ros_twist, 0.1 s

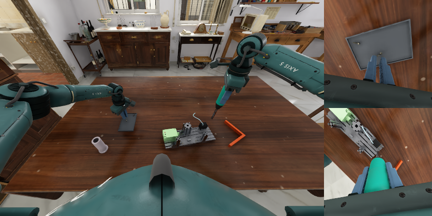R 479 -270 270, 1 1 -100, 94 -35 0, 36. L 568 240 43, 0 0 -100, -88 47 0, 9. Base. Head 0 45. Camera 111 0 578, 71 0 -71, 0 -100 0

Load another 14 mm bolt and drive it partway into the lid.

right_twist: {linear: {x: 0.000, y: 0.000, z: 0.000}, angular: {x: 0.00, y: 0.00, z: 0.00}}
right_gripper: {position: 0.000}
left_twist: {linear: {x: 0.010, y: 0.000, z: 0.003}, angular: {x: 0.00, y: 0.00, z: -1.41}}
left_gripper: {position: 0.009}
cmd_vel: {linear: {x: 0.000, y: 0.000}, angular: {z: 0.00}}
head: {pan: 0.00, tilt: 0.00}
